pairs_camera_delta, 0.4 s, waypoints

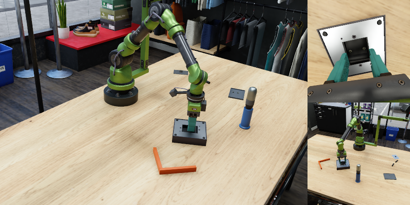R 154 89 1277, -4 84 55, 13 -54 83, 48. Camera 732, 5 -88 -48

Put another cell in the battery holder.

position x=+0 y=+3 z=+0 rotation rx=-2.3 ry=-0.3 rz=+0.2 grip=-9
